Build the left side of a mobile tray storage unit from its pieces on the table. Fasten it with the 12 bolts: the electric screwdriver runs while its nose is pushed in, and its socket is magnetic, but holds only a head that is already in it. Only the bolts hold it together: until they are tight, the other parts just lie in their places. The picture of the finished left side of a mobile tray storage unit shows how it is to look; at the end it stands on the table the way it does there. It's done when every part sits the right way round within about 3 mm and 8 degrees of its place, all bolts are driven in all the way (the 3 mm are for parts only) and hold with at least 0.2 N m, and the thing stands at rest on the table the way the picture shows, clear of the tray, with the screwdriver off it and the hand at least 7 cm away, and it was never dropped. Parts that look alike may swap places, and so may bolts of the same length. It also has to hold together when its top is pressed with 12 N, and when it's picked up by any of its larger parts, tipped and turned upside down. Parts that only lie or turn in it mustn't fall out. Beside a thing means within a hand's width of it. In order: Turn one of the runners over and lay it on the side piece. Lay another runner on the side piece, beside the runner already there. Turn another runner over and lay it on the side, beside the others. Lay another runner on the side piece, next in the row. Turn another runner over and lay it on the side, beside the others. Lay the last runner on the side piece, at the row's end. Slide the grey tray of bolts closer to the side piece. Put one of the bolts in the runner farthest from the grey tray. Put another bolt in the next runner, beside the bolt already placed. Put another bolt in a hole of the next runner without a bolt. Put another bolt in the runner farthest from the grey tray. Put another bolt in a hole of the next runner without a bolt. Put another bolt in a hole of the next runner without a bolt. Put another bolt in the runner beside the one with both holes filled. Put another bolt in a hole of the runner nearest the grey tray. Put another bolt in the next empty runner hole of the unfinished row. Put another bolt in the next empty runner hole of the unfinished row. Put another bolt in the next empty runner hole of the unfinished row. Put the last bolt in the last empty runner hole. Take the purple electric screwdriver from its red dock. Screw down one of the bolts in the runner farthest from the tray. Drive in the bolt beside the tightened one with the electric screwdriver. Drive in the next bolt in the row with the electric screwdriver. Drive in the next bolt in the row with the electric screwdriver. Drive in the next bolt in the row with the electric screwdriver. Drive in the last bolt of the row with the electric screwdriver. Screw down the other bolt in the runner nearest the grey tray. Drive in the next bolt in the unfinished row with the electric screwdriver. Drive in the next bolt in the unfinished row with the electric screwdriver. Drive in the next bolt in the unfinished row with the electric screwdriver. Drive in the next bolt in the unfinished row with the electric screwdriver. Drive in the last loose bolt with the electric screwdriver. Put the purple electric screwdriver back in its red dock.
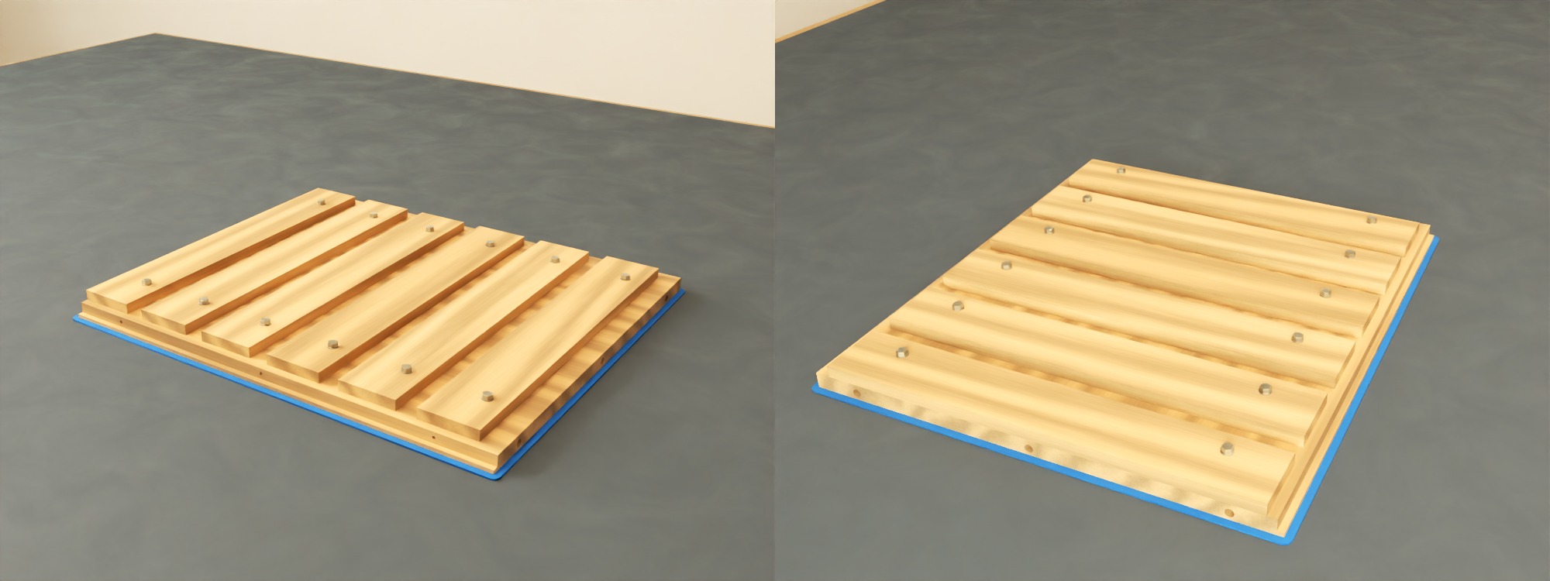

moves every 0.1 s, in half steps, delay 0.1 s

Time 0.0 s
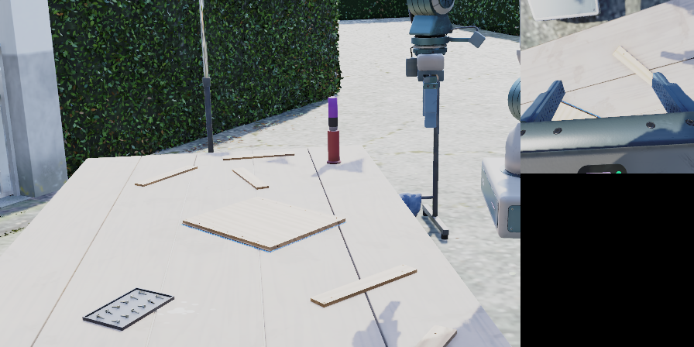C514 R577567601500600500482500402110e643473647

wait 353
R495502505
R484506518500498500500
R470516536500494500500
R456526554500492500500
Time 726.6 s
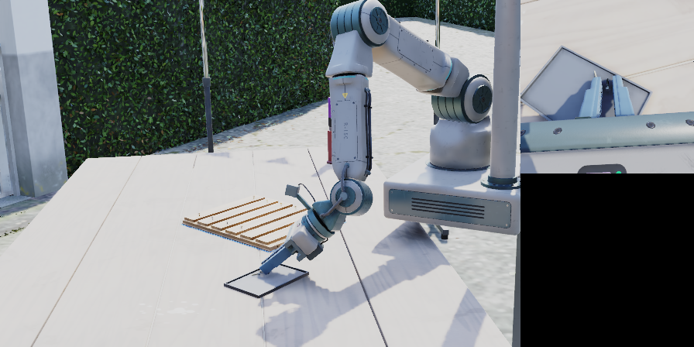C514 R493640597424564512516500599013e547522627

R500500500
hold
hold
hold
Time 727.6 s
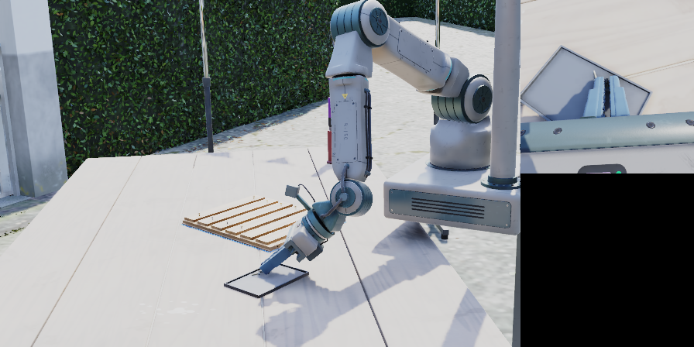C514 R493640597424564512516500599006e547522627

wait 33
R500492500
R500476500
R501454506499500496500
R501436520499500488500
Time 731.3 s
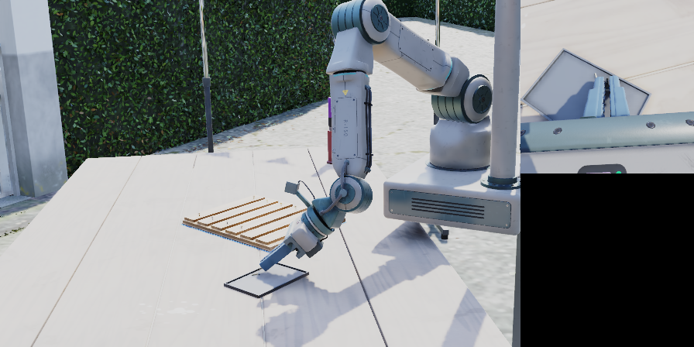C514 R493637597424564512515500599006e548521628

R499430539497500480500
R495448561495500470500
R494472576495500464500
R493490580494500460500
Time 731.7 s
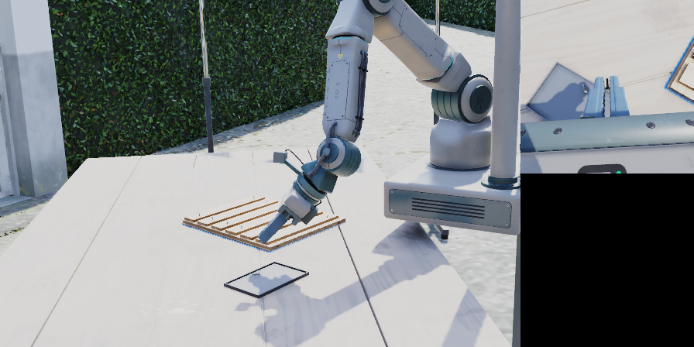C514 R493625606435575510515500599006e552507639

R499496579494500460500
R499496579492500461500
R497496581492500461500
R492498582494500460500
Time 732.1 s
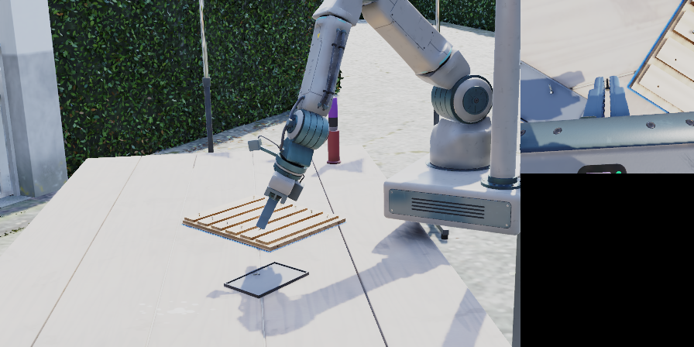C514 R493624622458590506516500599006e551500656

R492500582494500460500
R493500582494500458500
R499504579492500461500
R501514570493498465500
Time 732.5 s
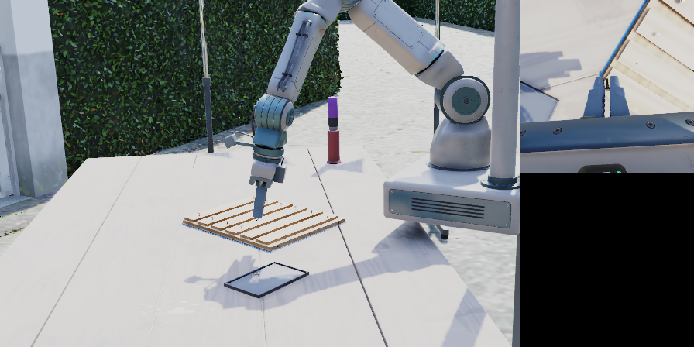C514 R491624638484599503516500599006e545502679

R501524555495498470500
R501532537497500480500
R499532521500500490500
R499520506
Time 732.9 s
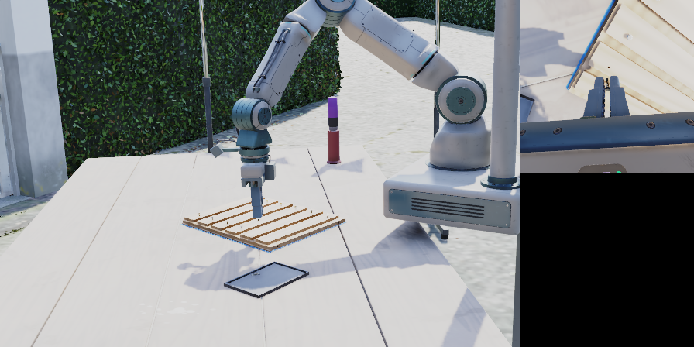C514 R491629648502600499516501599006e539511694

hold
R500500500
hold
hold
hold
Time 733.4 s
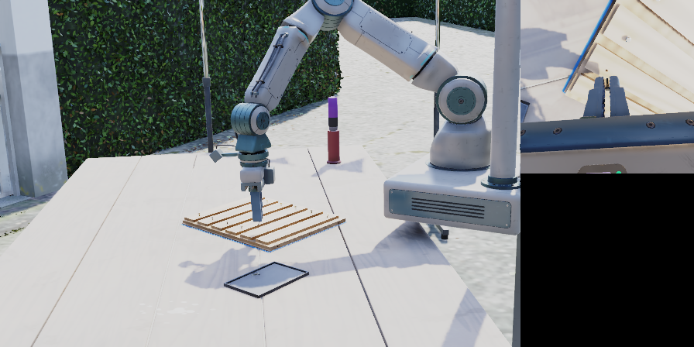C514 R491630649502600500515500599006e538513694

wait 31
R499506502
R497514503
R495520503
R494520501
R496516501
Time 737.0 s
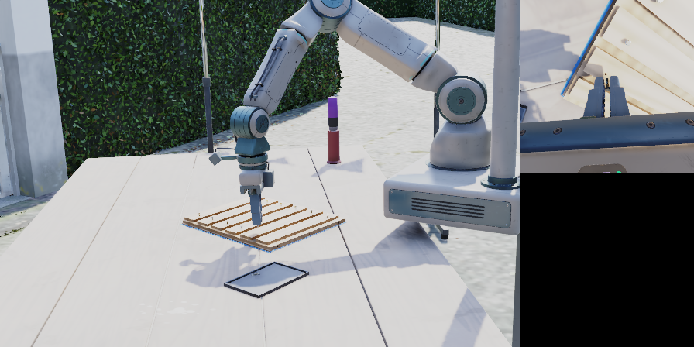C514 R490633649502600500515500599006e536514694

R498512500
R501506498
R503504495
R504504493
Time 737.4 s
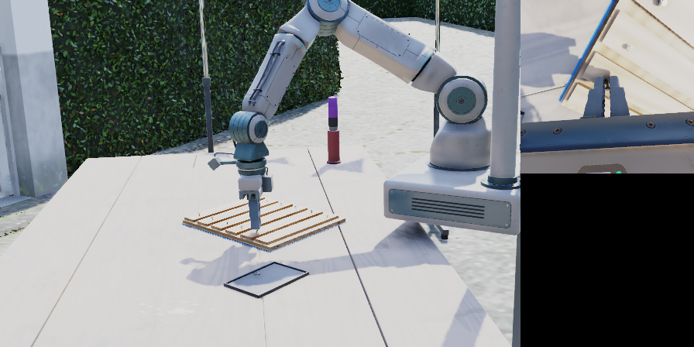C514 R490635649502600500515500599006e535516694

R504504493
R501504498498500490500
R500502502496500476500
R499502502493500465500
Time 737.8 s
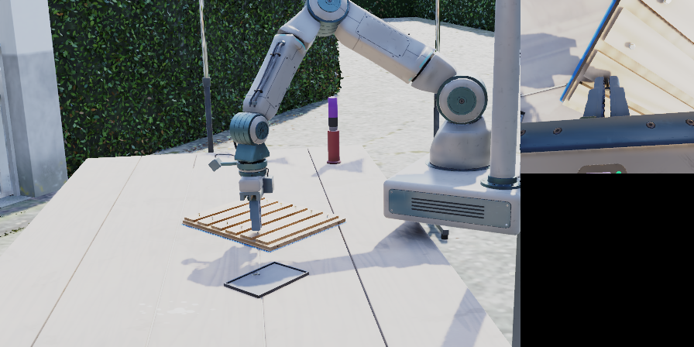C514 R490635649504600500515500599006e535517693

R496504501492500459500
R494504501492500459500
R494506499494500460500
R494504499495500472500
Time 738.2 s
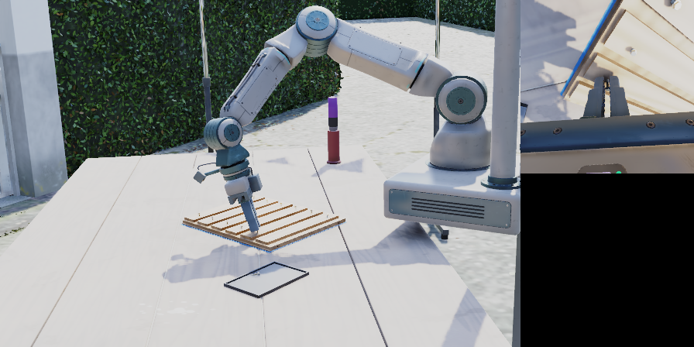C514 R489636649530595495515500599006e528530697

hold
hold
hold
hold
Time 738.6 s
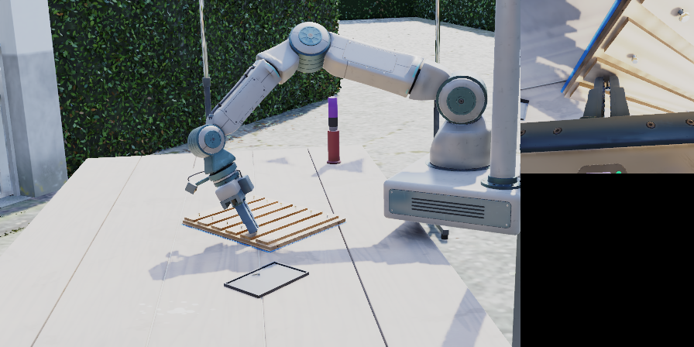C514 R489636649542591493515500599006e525537697

hold
hold
hold
hold
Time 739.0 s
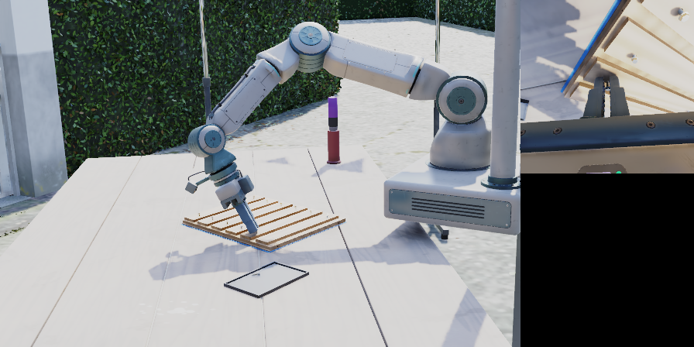C514 R489636649542591493515500599006e525537697

hold
hold
hold
hold
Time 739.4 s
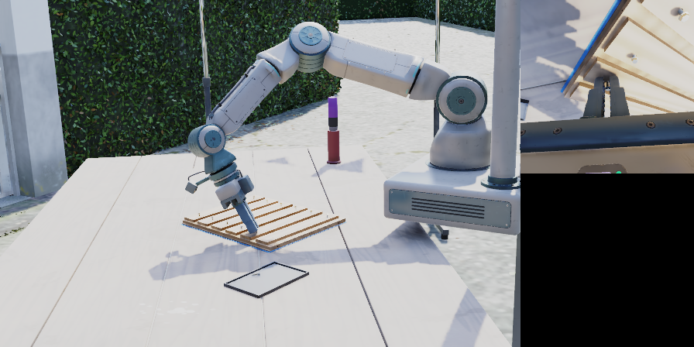C514 R489636649542591493515500599006e525537697

hold
hold
hold
hold
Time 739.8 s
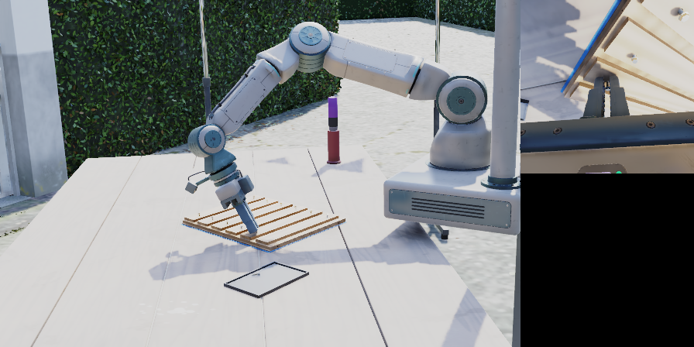C514 R489636649542591493515500599006e525537697

hold
hold
R498500499500500502515
R498500499500500502510
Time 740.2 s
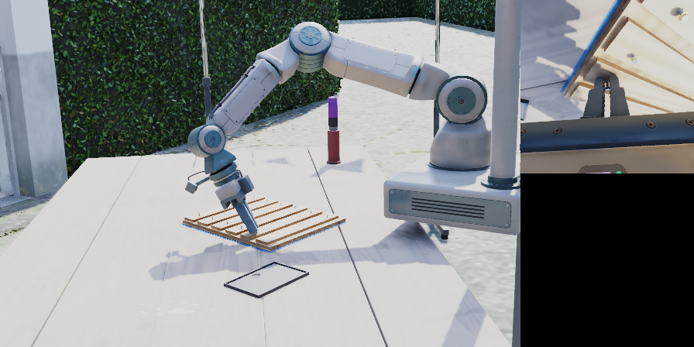C514 R489636649542591493515500599006e525537697

R500500500
hold
hold
R500486498
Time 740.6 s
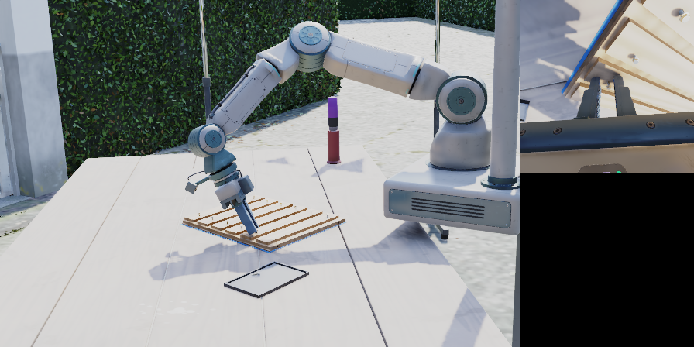C514 R489636649541591493515500599016e525537696

R501468494501500504500
R500456482503498512500
R500458467504496524505
R501470452504494532500
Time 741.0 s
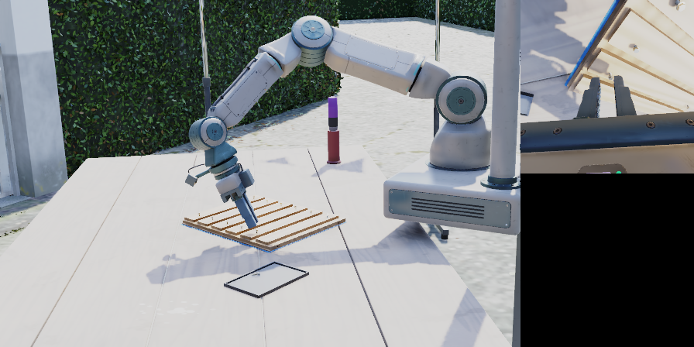C514 R488631647538592494515500599016e527533696

R501482446505492536497
R503492446505492538500
R503498444503492538500
R503496444503494538500
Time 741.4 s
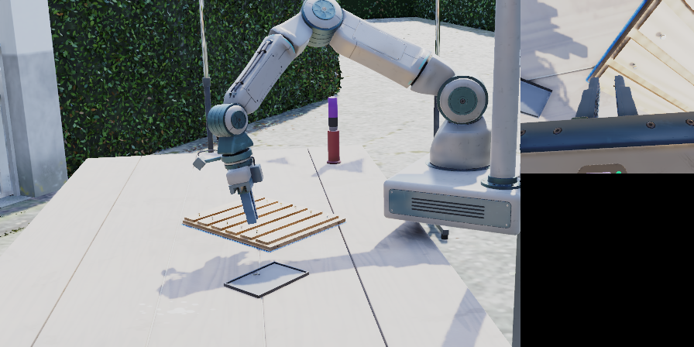C514 R489627637515599499510500600018e532520689

R502494442503494538500
R502492440501492539500
R502492442501492539500
R500494442501492539500
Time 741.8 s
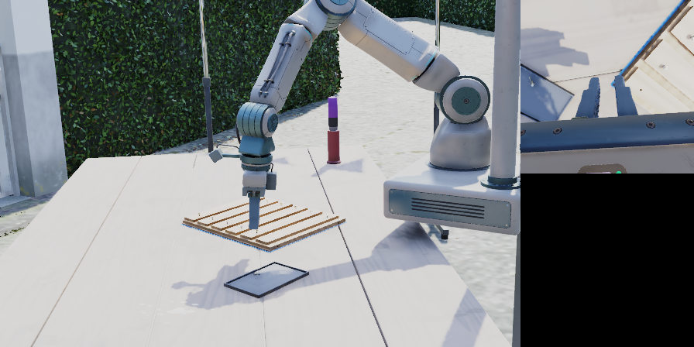C514 R489627625489599501505500600018e537511677

R500496442501492539500
R500496442501492539500
R503496444499492537500e545482406
R505496443499494537500
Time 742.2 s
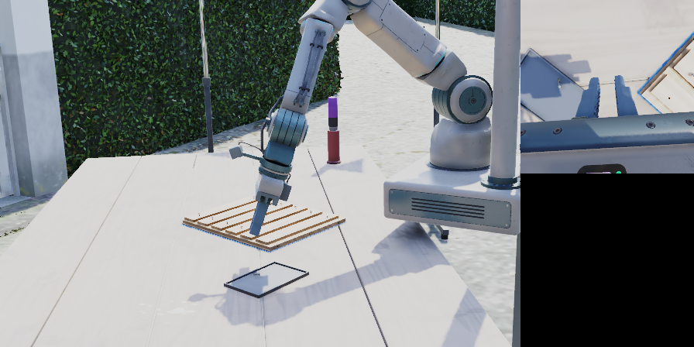C514 R489626614463593500499500600018e546504659

R503498446499494537500
R503500444497492540500
R502504442497492540500
R501520446497494536500
